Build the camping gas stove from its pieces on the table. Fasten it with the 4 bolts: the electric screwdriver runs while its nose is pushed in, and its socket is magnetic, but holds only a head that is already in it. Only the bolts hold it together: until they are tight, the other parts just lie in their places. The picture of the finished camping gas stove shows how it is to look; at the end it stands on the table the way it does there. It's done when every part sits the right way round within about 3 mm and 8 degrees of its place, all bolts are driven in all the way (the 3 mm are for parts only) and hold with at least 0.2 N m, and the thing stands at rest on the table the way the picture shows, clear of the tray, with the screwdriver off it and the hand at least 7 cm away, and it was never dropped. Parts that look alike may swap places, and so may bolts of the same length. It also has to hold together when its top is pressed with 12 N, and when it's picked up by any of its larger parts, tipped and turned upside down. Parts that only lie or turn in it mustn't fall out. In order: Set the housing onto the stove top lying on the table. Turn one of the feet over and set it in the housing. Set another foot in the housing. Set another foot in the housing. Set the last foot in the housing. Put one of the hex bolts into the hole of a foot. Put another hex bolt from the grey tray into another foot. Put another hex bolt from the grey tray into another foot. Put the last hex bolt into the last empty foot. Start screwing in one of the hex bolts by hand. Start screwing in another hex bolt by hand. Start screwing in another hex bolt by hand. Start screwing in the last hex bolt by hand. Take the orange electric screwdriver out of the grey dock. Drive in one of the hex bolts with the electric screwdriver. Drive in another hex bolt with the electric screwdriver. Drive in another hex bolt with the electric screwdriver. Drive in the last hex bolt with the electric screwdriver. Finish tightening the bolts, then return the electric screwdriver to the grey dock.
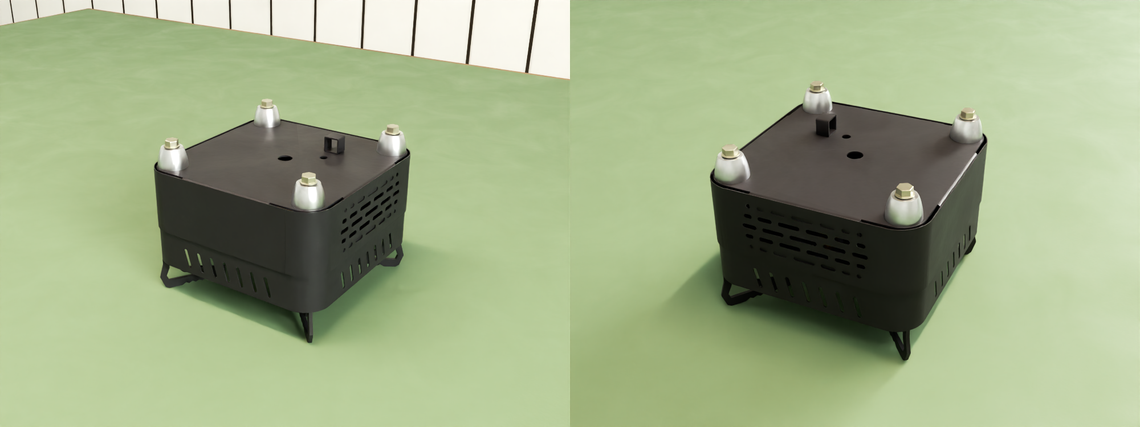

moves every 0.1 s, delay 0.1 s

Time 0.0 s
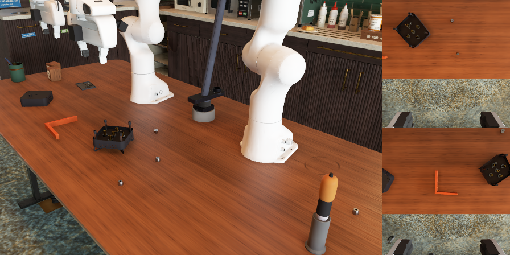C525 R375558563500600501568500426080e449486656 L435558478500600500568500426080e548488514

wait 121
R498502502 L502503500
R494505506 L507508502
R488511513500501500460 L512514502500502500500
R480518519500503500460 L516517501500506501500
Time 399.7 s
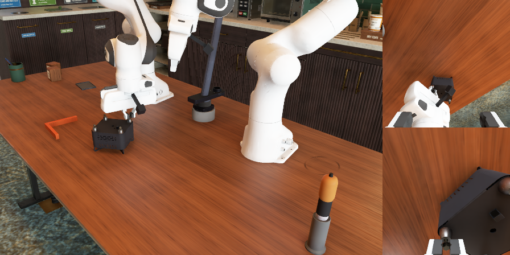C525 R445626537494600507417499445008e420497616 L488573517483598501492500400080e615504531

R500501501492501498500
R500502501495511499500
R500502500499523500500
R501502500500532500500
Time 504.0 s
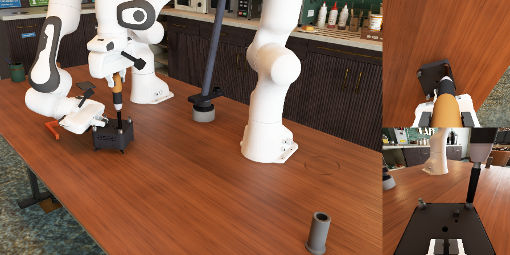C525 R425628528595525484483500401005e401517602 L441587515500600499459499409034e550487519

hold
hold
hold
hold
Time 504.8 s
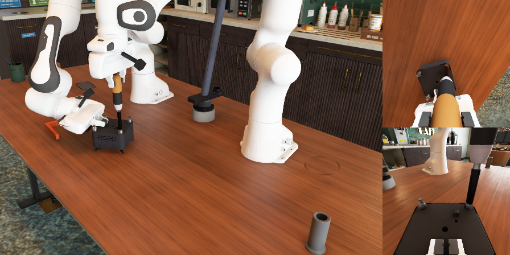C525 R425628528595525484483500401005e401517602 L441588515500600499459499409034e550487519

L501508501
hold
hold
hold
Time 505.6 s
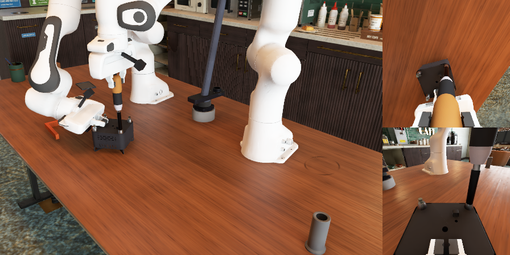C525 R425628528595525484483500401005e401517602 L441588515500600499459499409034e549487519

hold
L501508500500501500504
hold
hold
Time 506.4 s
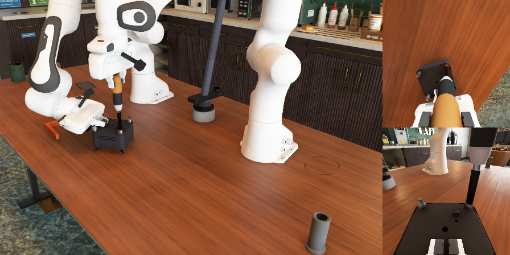C525 R425628528595525484483500401005e401517602 L440588515500600499458499409034e549487519

hold
hold
hold
hold
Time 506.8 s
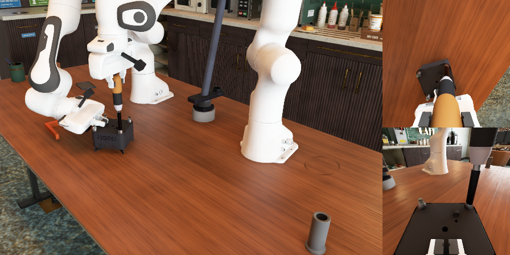C525 R425628528595525484483500401005e401517602 L440588515500600499458499409034e549487519

hold
hold
hold
hold
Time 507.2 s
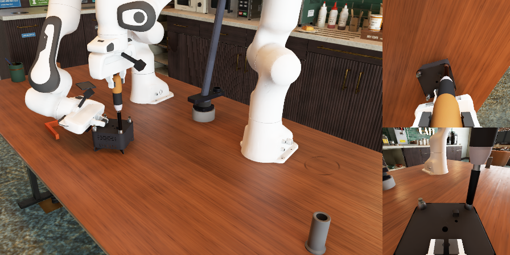C525 R425628528595525484483500401005e401517602 L440588515500600499458499409034e549487519

hold
hold
hold
hold
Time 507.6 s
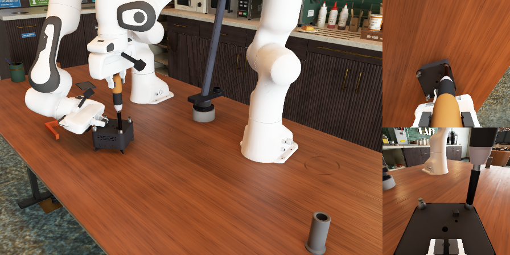C525 R425628528595525484483500401005e401517602 L440588515500600499458499409034e549487519

hold
hold
hold
hold
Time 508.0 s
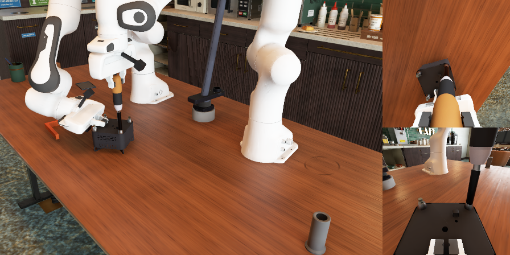C525 R425628528595525484483500401005e401517602 L440588515500600499458499409034e549487519

hold
hold
hold
hold
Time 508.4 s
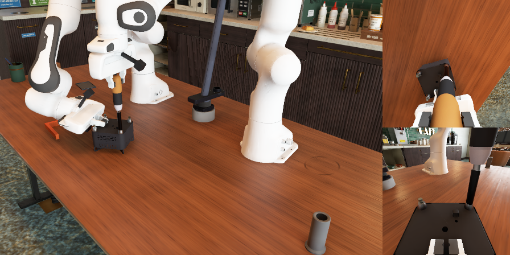C525 R425628528595525484483500401005e401517602 L440588515500600499458499409034e549487519

hold
hold
hold
hold
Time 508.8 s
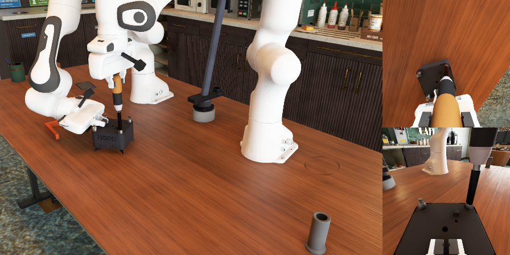C525 R425628528595525484483500401005e401517602 L440588515500600499458499409034e549487519

hold
hold
hold
hold
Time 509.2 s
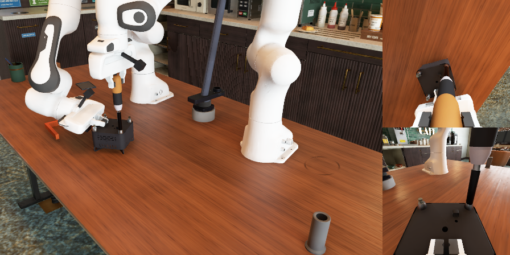C525 R425628528595525484483500401005e401517602 L440588515500600499458499409034e549487519

hold
hold
hold
hold
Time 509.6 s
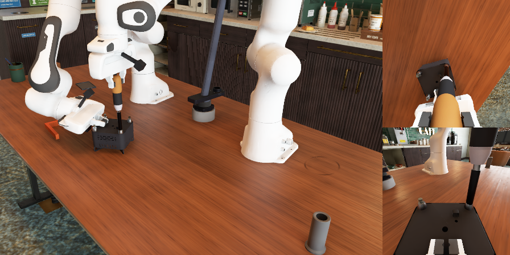C525 R425628528595525484483500401005e401517602 L440588515500600499458499409034e549487519

hold
hold
hold
hold
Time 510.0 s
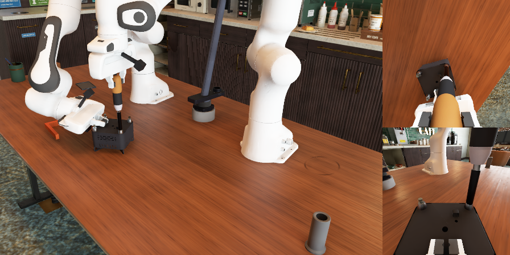C525 R425628528595525484483500401005e401517602 L440588515500600499458499409034e549487519

hold
hold
hold
hold
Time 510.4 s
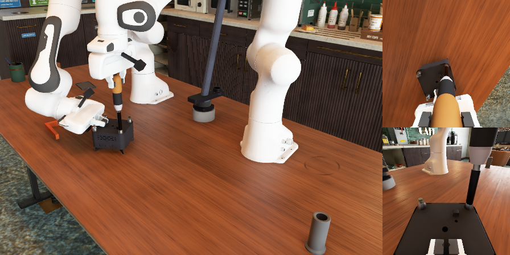C525 R425628528595525484483500401005e401517602 L440588515500600499458499409034e549487519

hold
hold
hold
hold
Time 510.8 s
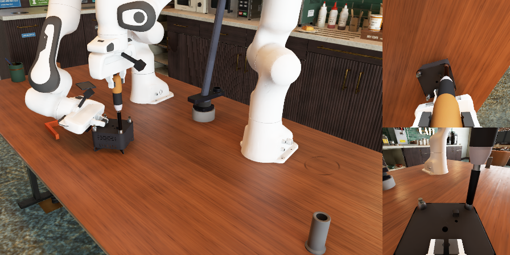C525 R425628528595525484483500401005e401517602 L440588515500600499458499409034e549487519

hold
hold
hold
L501507500
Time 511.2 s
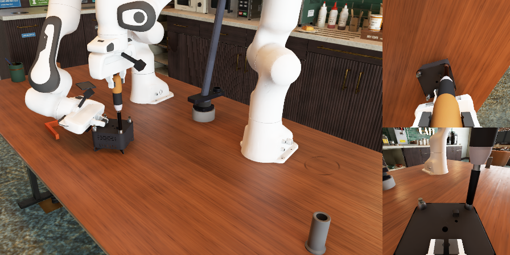C525 R425628528595525484483500401005e401517602 L440588515500600499458499409034e549487519

L501503501
L502498501
L502492501
L501487501
